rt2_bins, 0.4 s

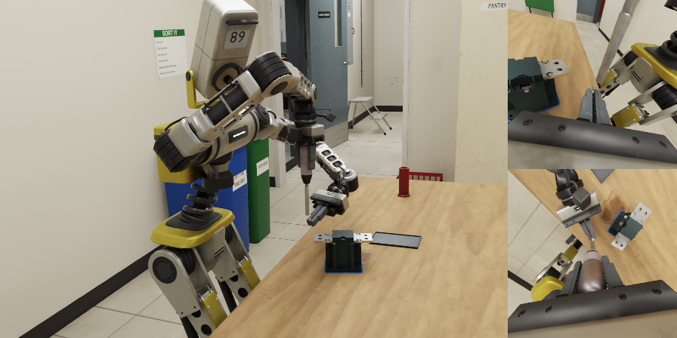R 264 127 280, 0 0 -100, 87 -49 0, 35. L 272 140 99, -31 -87 -40, -94 33 2, 3. Base. Camera 789 -1313 667, -42 87 -25, 90 42 -6

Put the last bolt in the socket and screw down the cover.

0 129 128 126 128 128 128 205 126 126 128 127 126 128 255 128 128 128
